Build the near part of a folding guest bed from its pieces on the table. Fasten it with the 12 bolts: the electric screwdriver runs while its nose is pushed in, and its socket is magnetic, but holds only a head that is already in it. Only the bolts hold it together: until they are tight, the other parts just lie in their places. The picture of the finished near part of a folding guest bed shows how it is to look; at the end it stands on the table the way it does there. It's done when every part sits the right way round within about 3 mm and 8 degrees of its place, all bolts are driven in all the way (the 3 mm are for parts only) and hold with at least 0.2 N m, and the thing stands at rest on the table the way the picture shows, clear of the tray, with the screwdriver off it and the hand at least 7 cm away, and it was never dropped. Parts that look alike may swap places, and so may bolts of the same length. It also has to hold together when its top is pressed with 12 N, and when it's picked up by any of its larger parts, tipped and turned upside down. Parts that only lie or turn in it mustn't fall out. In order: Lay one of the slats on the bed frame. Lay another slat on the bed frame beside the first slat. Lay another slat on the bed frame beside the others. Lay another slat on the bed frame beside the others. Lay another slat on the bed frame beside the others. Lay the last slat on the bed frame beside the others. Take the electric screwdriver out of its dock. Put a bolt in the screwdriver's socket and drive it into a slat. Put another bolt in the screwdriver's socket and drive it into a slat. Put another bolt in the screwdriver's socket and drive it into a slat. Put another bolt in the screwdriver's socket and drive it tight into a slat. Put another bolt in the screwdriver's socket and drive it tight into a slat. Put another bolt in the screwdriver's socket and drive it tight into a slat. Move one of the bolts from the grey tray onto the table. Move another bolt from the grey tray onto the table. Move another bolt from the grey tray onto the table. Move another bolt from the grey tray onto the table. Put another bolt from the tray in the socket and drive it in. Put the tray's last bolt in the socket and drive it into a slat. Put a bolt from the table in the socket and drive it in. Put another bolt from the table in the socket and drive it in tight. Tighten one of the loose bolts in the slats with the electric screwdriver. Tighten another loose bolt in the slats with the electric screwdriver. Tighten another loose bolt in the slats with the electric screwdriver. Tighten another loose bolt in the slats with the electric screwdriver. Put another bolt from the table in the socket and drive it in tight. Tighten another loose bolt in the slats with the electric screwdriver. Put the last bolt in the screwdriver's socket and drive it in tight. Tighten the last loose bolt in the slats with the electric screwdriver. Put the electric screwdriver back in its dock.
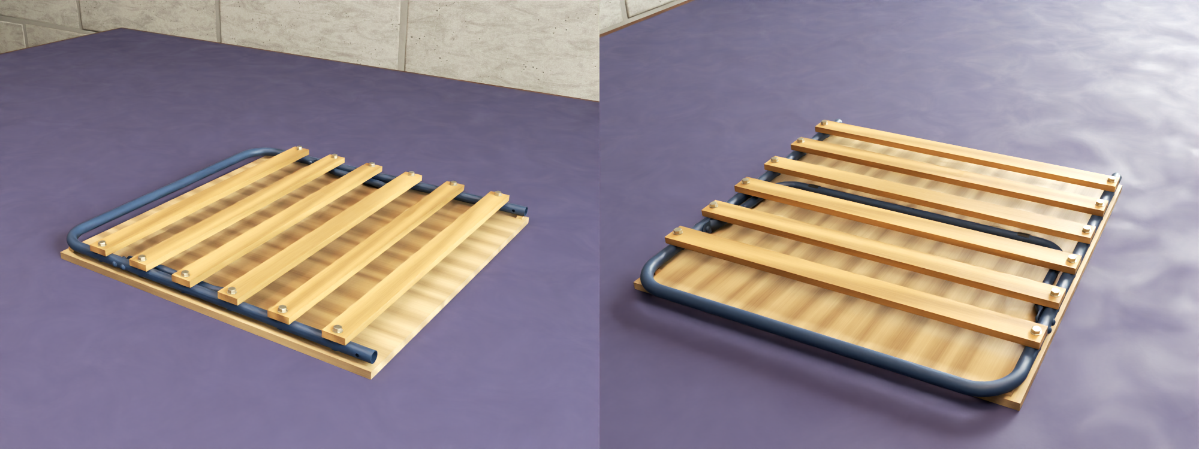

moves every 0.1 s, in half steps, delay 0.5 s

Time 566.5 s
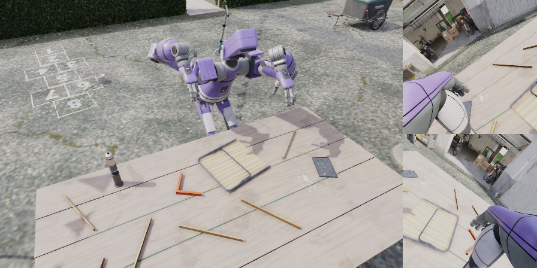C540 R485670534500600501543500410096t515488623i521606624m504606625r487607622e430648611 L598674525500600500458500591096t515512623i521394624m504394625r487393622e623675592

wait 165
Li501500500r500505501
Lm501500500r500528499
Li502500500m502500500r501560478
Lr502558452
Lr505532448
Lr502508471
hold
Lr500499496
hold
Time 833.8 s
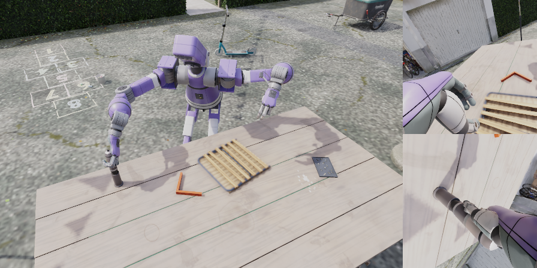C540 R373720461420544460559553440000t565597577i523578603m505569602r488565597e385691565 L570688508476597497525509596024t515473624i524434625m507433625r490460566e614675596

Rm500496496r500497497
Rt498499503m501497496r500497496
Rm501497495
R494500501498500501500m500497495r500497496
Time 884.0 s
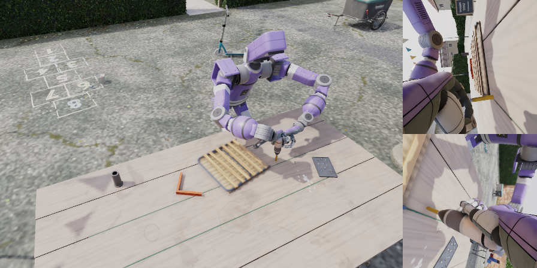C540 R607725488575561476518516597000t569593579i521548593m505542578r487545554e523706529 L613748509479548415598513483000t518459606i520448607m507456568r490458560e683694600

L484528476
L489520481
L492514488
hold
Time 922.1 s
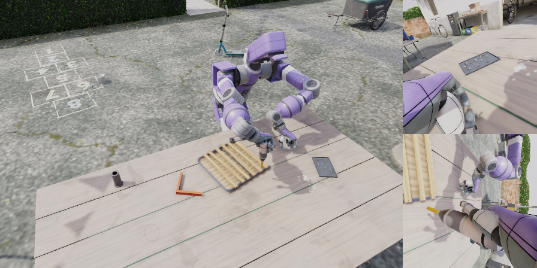C540 R576706454552570451555516582000t570593579i521548593m505542578r487545554e536675527 L622760518497595470401500510004t518467606i518439608m506456574r490460566e655692575

Re510492502 L500512500
Re510492502 L500506500
Re510492502 L500502500
Re510492502
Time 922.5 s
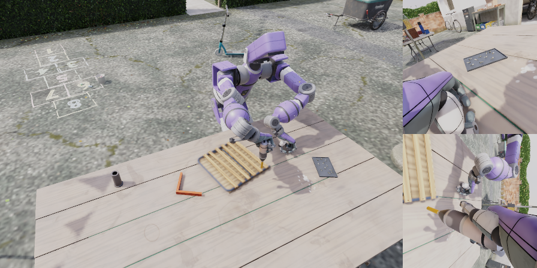C540 R576706454552570451555516582000t570593579i521548593m505542578r487545554e536675527 L622764515502595470400501496004t518467606i518439608m506456574r490460566e649696573

Re510492502
Re510492502
hold
L500500500
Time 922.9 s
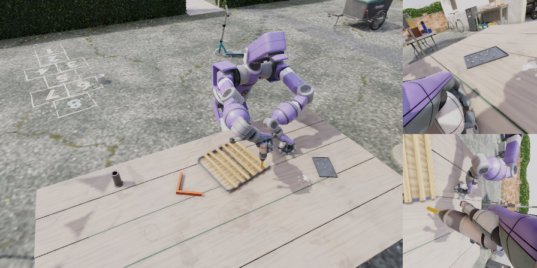C540 R576706454552570451555516582000t570593579i521548593m505542578r487545554e536675527 L622766515502595470400501495004t518467606i518439608m506456574r490460566e649697573

hold
L500502500
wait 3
L500502500
Lt500498500i500502500
Lt500498499i500502499r500500499
R501498502 Lt500495498i501504498m500500497r500500497
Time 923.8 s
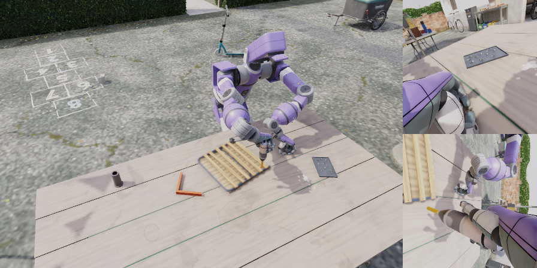C540 R576706454552570451555516582000t570593579i521548593m505542578r487545554e536675527 L622767515502595469400501495004t518467606i518440608m506456574r490460566e649697573

Li501504498
Lt500498499i500502499m500500497r500500497
Lt500499500i500501500m500500497r500500497
Lt500498500i500501500m500500497r500500497
L500502500i500502500m500500497r500500497
Lt500498500m500500497r500499497
Lt500498500i500502500m500500497
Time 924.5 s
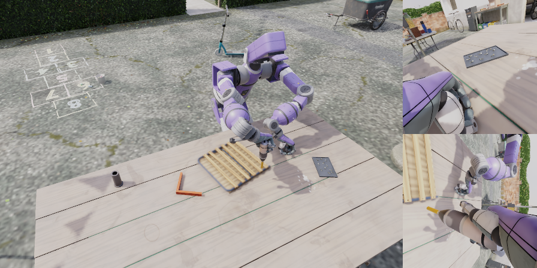C540 R576706454552570451555516582000t570593579i521548593m505542578r487545554e536675526 L622767515502595470400501495000t518462604i519444606m506456571r490460563e649697573

Lt500498500i500502500m500500497r500499498
Lt500498500m500500497r500499498
L501502502t500497499i500502499m500499498
Lr500499499
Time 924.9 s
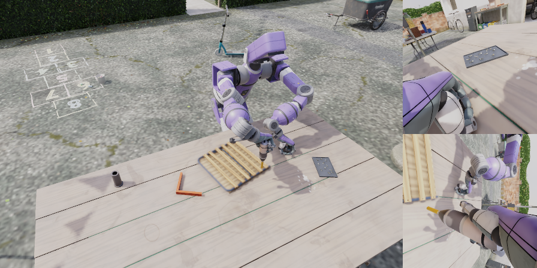C540 R576706454552570451555516582000t570593579i521548593m505542578r487545554e536675526 L622767515502595469400501495000t518460604i519445606m506456567r490459559e649697573

Li500503499
hold
hold
hold
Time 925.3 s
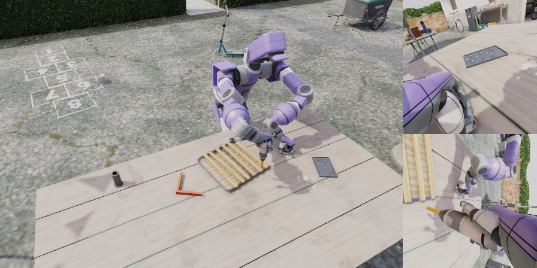C540 R576706454552570451555516582000t570593579i521548593m505542578r487545554e536675526 L622767515502595469400501495000t518460605i519446606m506456563r490458556e649697573

L500502500
hold
hold
Re510490502 Le486712569
Re510490502 L500500500t500498499i500502499
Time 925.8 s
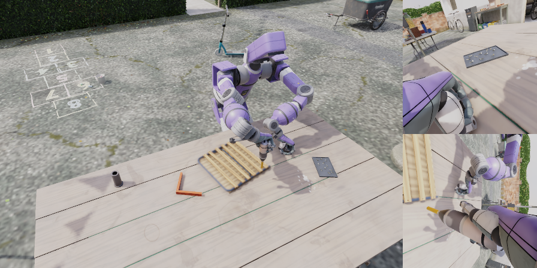C540 R576706454552570451555516582000t570593579i521548593m505542578r487545554e536675526 L622767515502595469400501495000t518460605i519446607m506455563r490457556e649697573

Re510492502 L529500510502488499500
Re510490502 L528494511t500498500m500500501r500500501
Re510490502 L503482501i500501500m500500502r500500502e507486497
Re510490502 L500476500t500499500m500500503r500501502e512468488
Re510490502 L502468499r500501502e515458484
Re510490502 L501468502i500502499m500501502e512460488
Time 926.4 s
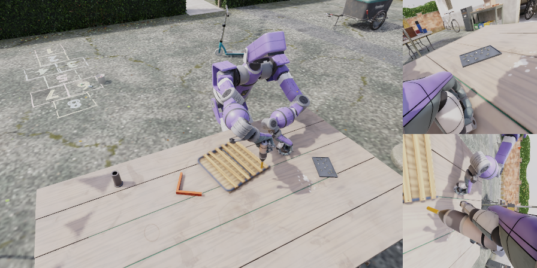C540 R576706454552570451555516582000t570593579i521548593m505542578r487545554e536675526 L621767515501596471400500496000t518460605i519446607m506455563r490457556e647723581

Re510490502 Lr500500501
Re510490502 Lm500500501r500500501
Re510490502 L500500500m500500501
Re510490502
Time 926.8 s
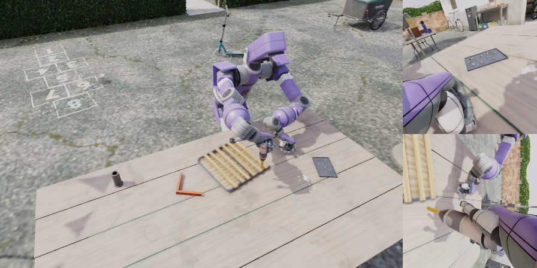C540 R576706454552570451555516582000t570593579i521548593m505542578r487545554e536675526 L622762515502595469400500495000t518459605i519446607m506455566r490458558e649718579

Re510490502
Re510490502 Lr500500501
Re510490502 Lm500500501
Re510490502
Re510490502
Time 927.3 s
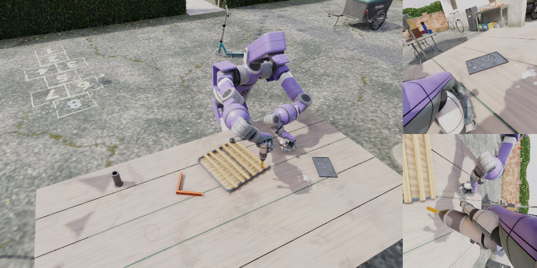C540 R576706454552570451555516582000t570593579i521548593m505542578r487545554e536675526 L622759515502595470400500495000t518459605i519446607m506456567r490458560e650715578

Re510490502
Re510490502
Re510490502
Re510490502
Re510490502
Re510490502
Re510490502
Re510490502
Re510490502
Re510490502
Re510490502
Re510490502
Re510490502
Re510490502
Re510490502
Re510490502
Re510490502
Re510490502
Re510490502
Re510490502
Re510490502
Re510490502
Re510490502
Re510490502
Re510490502 Lt500499500
Re510490502
Re510490502
Re510490502
R504488509500496500500e522478505 L499488503502504499500e505486497
R513474518502492499500 L494468507504514500500
R517468521502492499500 L490454511511528499500e524450495
R507484514501494502500 L485450514514540498500e530428493
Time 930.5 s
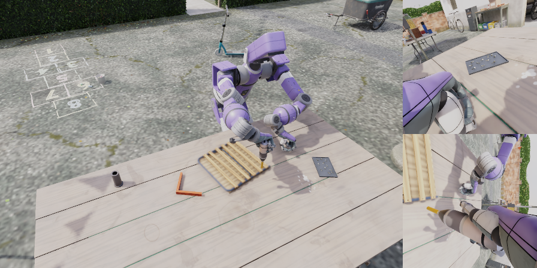C540 R576706454552570451555516582000t570593579i521548593m505542578r487545554e536675526 L622759515502595470400500495000t518459606i519446607m506456568r490458560e650715578

R501494506 L486460513514536498500e524434495
L493482508508518498500
hold
hold
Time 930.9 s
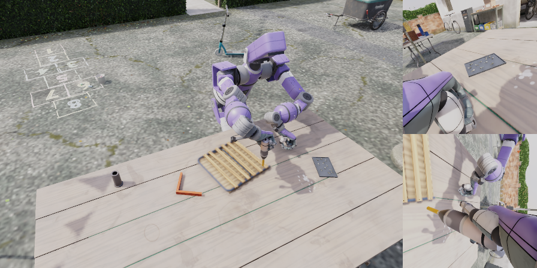C540 R578702456555570454552516584000t570593579i521548593m505542578r487545554e539671527 L620754516499596473400501505000t518459606i519446607m506456568r490458560e653710577

L500498500501500502500
hold
hold
hold
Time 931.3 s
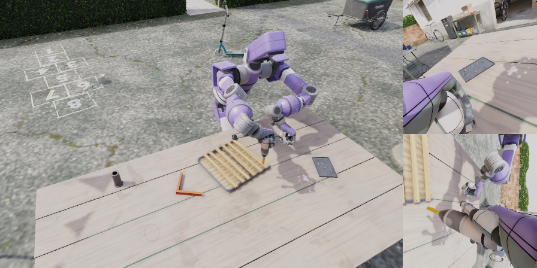C540 R579702457555570454550516585000t570593579i521548593m505542578r487545554e540670528 L618749518497598479402502522000t518459606i519446607m506456568r490458560e656701577

hold
hold
hold
hold
L500500500
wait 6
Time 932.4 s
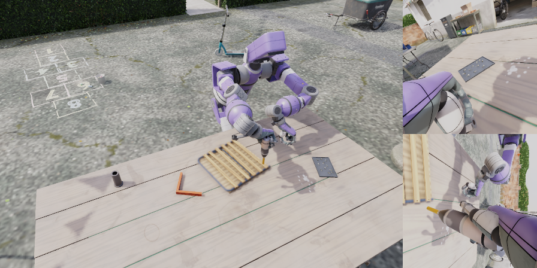C540 R579702457555570454550516585000t570593579i521548593m505542578r487545554e540670528 L618749518496598480402501522000t518459606i519446607m506456568r490458560e656701577

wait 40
R504498503500500500500
R508498503499496498500
R513496505498492496500
R515498508498488496500e479528492
R521498517496484495500e477532493
R525500524496482495500
R524500533497480495500
R523504544497478495500e458544496
R520506550500478496500
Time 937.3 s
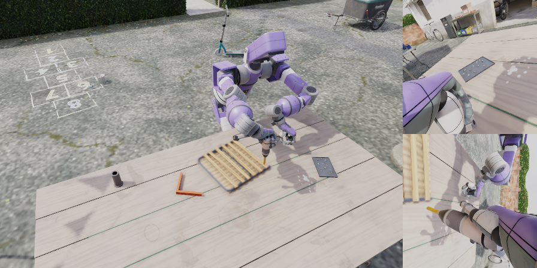C540 R581702457558568455548516586000t570593579i521548593m505542578r487545553e537674527 L618749518496598480402501522000t518459606i519446607m506456568r490458560e656701577

R516508557501478497500
R513506556501480497500
R510508553502482499500e467526505
R506506541502486499500 Le500496500
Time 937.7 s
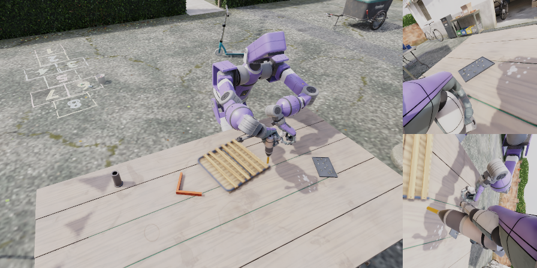C540 R586702463566564461536518591000t570593579i521548593m505542578r487545553e530683526 L618749518496598480402501522000t518459606i519446607m506456568r490458560e656701577

R502504528502490499500r501501497
R501500515
hold
hold
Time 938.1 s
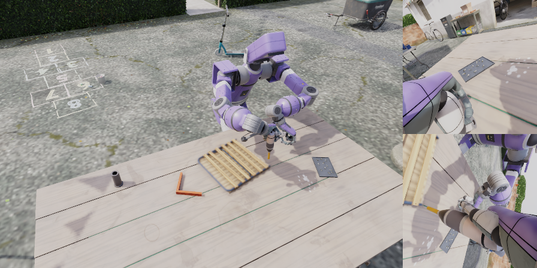C540 R590704474572562471523518596000t570593579i521548593m505542578r487545553e523690526 L618749518496598480402501522000t518459606i519446607m506456568r490458560e656702577

hold
hold
hold
hold
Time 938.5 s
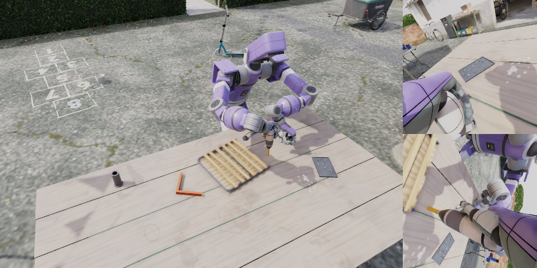C540 R591705480574562475518518597000t570593579i521548593m505542578r487545553e520692527 L618749518496598480402501522000t518459606i519446607m506456568r490458560e656701577

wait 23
R504492503 L499492503502504499500
R511478508 L494474510504514498500e509466500
R523472516 L489458519509526496500e515438499
R542484522501500502500 L484450527513538494500e519422502
R552510526 L482454533518548491500e519414507
R554534525 L481464534519556489500e514426511
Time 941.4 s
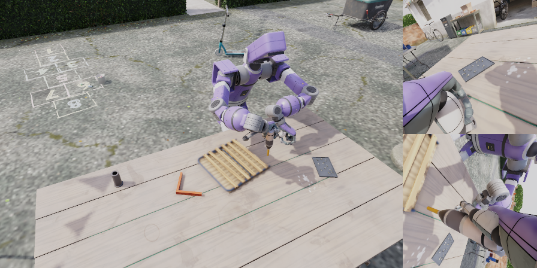C540 R591705480574562475518517597000t570593579i521548593m505542578r487545553e520691526 L618748518496598480403501523000t518459606i519446607m506456568r490458560e656701577

R547550524 L478476533520560486500
R535548523 L478484528520560486500
R527546525i500497494 L477492526518562482500e508474507
R520532524e497526504 L478494524514560482500
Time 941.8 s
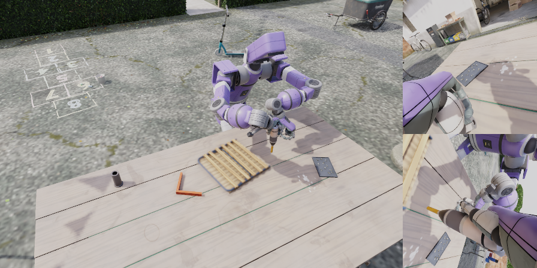C540 R599702484574562475518518597000t570593579i521548593m505542578r487545553e523692526 L615739524497599489412502547000t518459606i519446607m506456568r490458560e660685577

R515524522 L481496520511560481500
R513512518 L482496518508560479500
R510516513 L484506517507562477500
R505504506 L484502512504562476500e510500506
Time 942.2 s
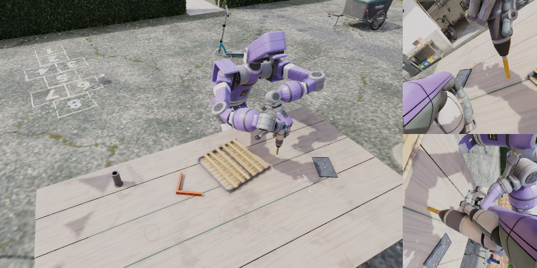C540 R608713488574562475518517597000t570593579i521548593m505542578r487545553e524699527 L611735530507600503442502581000t518459606i519446607m506456568r490458560e662677579

L485504511502562477500
L486506509500562478500
L489506505496562478500
L493508503494560478500e516490515
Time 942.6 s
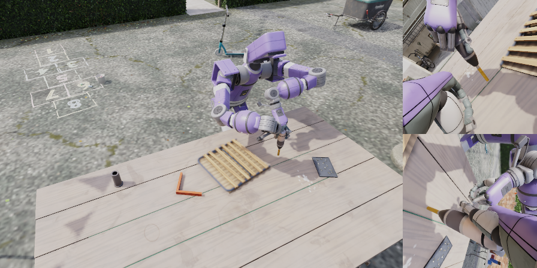C540 R611717492574562475518517597000t570593579i521548593m505542578r487544553e524702527 L608735534524597502482502598000t518459606i519446607m506456568r490458560e663673581

L494510501490560478500
R500498500 L495512498488562479500
L496518497487560482500
L499514494483562484500e535502532
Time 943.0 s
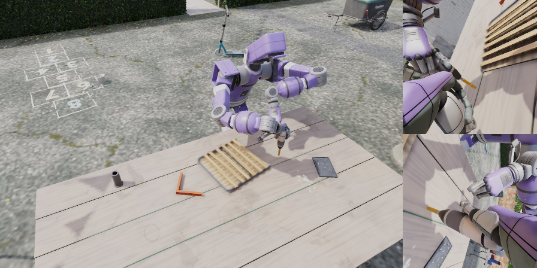C540 R611717492574562475518517597000t570593579i521548593m505542578r487544553e523703527 L605736535539591487528502596000t518459606i519446607m506456568r490458560e665673583

L500514491482560486500
L505514487481560489500
L508516480480562490500
L510522475479562492500
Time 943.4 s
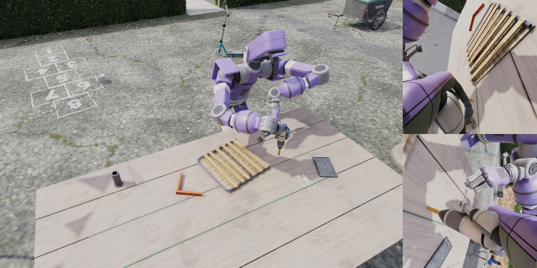C540 R611718492574562475518517597000t570593579i521548593m505542578r487544553e523701528 L604738534541583461567501574000t518459606i519446607m506456568r490458560e671672587

L510524471478562495500
L511526468477560498500
L513528463476560500500
L516536459477560502500
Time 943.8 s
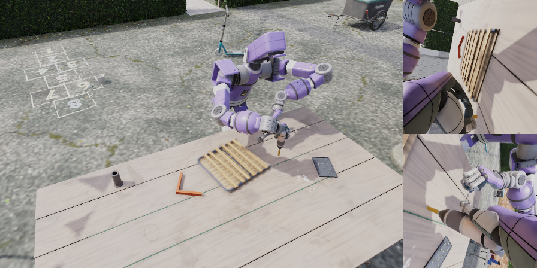C540 R611717492574562475518517597000t570593579i521548593m505542578r487544553e524702528 L604741530525572435593501537000t518459606i519446607m506456568r490458561e678674595

L515544457479556503500
L512550455482548504500e481582478
L506552453486538504500
L497546457493524503500
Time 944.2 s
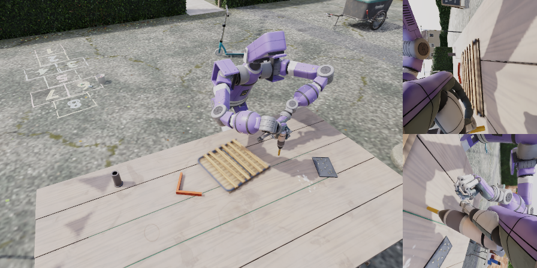C540 R611717492574562475518517597000t570593579i521548593m505542578r487544553e524702528 L605746523493559419600501492000t518459606i519447607m506456568r490458561e683682600

L488536461495512503500
L486528471
L490522478500500500500
L494518487
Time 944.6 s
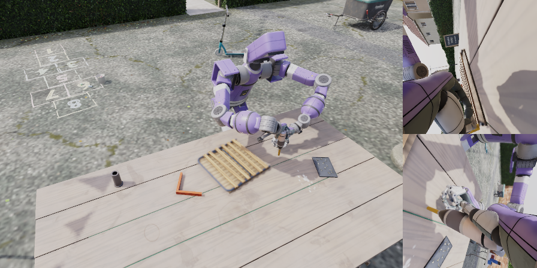C540 R611718492574562475518517597000t570593579i521548593m505542578r487544553e524702527 L606755513463548420591500458000t518459606i519447607m506456568r490458561e680697596

L497512493
L498506496
hold
hold
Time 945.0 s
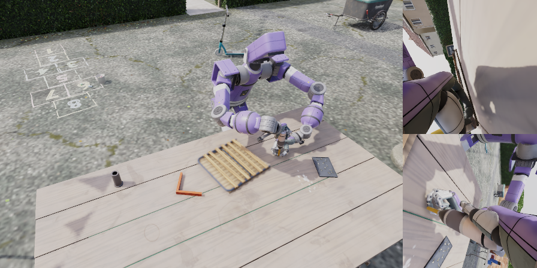C540 R611717492574562475518517597000t570593579i521548593m505542578r487544553e524702527 L604762506458546422588500453000t518459606i519447607m506456568r490458561e673704590

hold
hold
hold
hold
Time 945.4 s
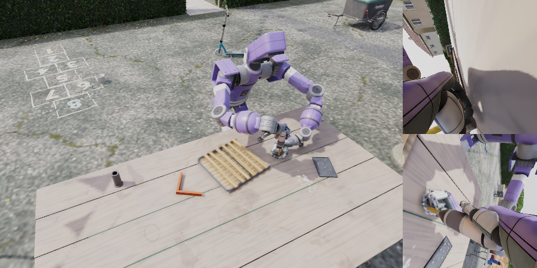C540 R611717492574562475518517597000t570593579i521548593m505542578r487544553e524702527 L603764505458546422588500453000t518459606i519447607m506456568r490458561e672705589

L500502500
hold
L498502501
hold
L499502503
L501502502
L500504500
L500500500t501499500
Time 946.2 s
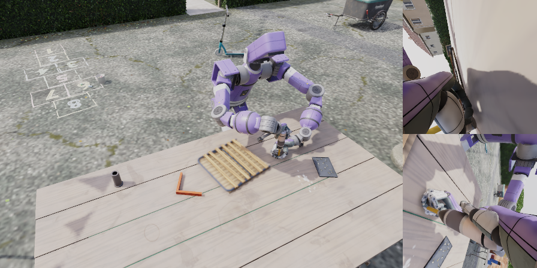C540 R611718492574562475518517597000t570593579i521548593m505542578r487544553e524702527 L603764505458546422588500453000t518459606i519447607m506456568r490458561e672706589

hold
hold
hold
hold
hold
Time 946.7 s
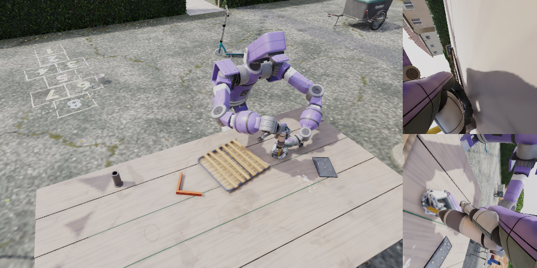C540 R611717492574562475518517597000t570593579i521548593m505542578r487544553e524702527 L603764505458546422588500453000t518459606i519447607m506456568r490458561e672706589

hold
hold
hold
hold
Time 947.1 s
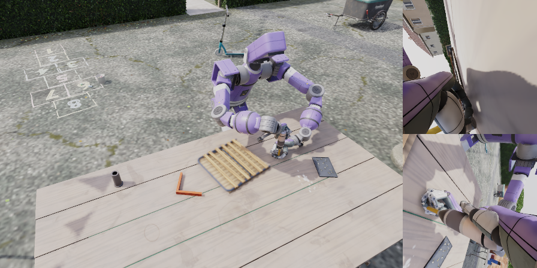C540 R611717492574562475518517597000t570593579i521548593m505542578r487544553e524702527 L603764505458546422588500453000t518459606i519447607m506456568r490458561e672706589

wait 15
R498500501
R495504503 L500502500
R493510503
R492514506
R492516506 L500504500
R494512505
R497510504
R499508503 L500502500
R500504500
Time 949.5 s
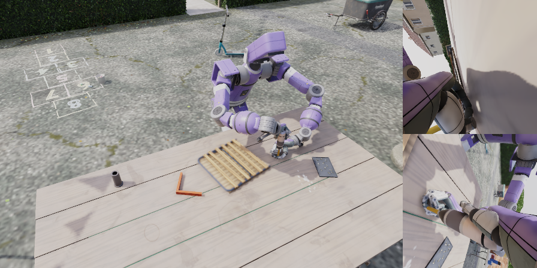C540 R610719493574562475518517597000t570593579i521548593m505542578r487544553e522704528 L603764505458546422588500453000t518459606i519447607m506456568r490458561e672706589

R500500500
R500500500
hold
R501502502
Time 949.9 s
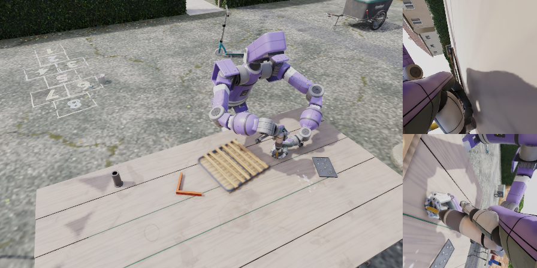C540 R609722494574562475518517597000t570593579i521548593m505542578r487544553e521705529 L603764505458546422588500453000t518459606i519447607m506456568r490458561e672706589

R501502502
hold
R500500500 Lt501499499
hold
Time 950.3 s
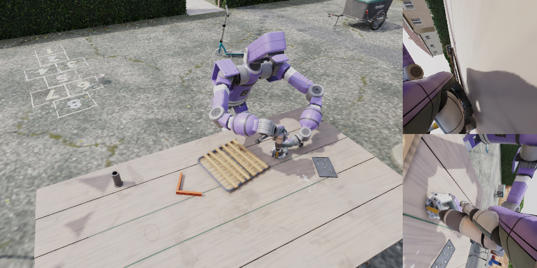C540 R609723494574562475518517597000t570593579i521548593m505542578r487544553e521706529 L603764505458546422588500453000t518459606i519447607m506456568r490458561e672706589

hold
R500500500
hold
Rr500501497
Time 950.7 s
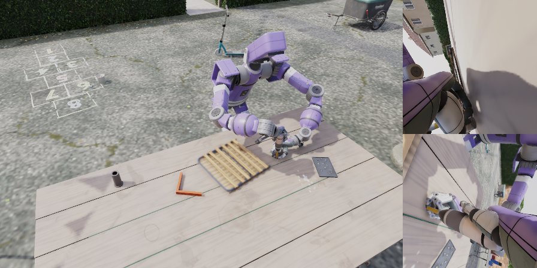C540 R609723494574562475518517597000t570593579i521548593m505542578r487544553e521706529 L603764505458546422588500453000t518459606i519447607m506456568r490458561e672706589

Lt501497499i500502499
Lt502496498i501504498m500499498r500500498
Lt502495498m500500497
Lm500500497r500499497
Lm500500497
Lm500499498r500499498
hold
Lm500499499
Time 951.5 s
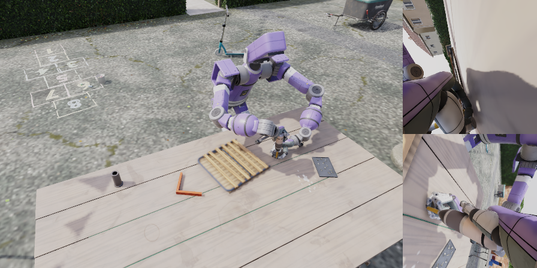C540 R609723494574562475517517597000t570593579i521548593m505542578r487544553e521706529 L603764505458546422588500453000t518459606i519447607m507456566r490458559e672706589

R501500502
R503502501
R503506501 Lr500500499
Ri500497494
R501508502
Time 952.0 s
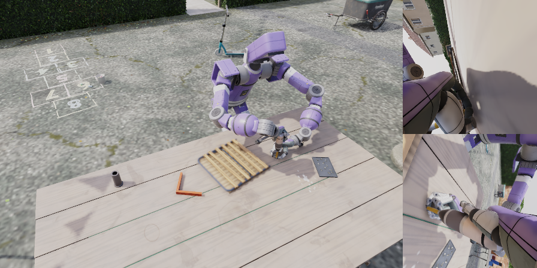C540 R609723494574563475517517597000t570593579i521548593m505542578r487544553e521706529 L603764505458546422588500453000t518459606i519447607m507455563r490457556e672706589

hold
hold
Ri500497493r501501497
hold
hold
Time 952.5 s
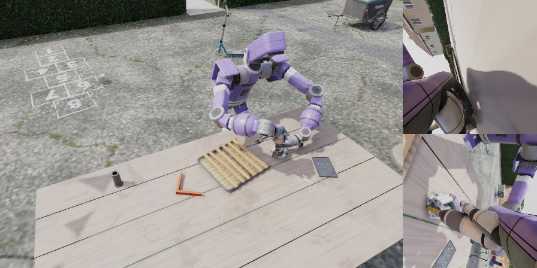C540 R610724494574563476517517597000t570593579i521547592m505542577r487544553e521706529 L603764505458546422588500453000t518459606i519447607m507455563r490457556e672706589

hold
hold
hold
hold
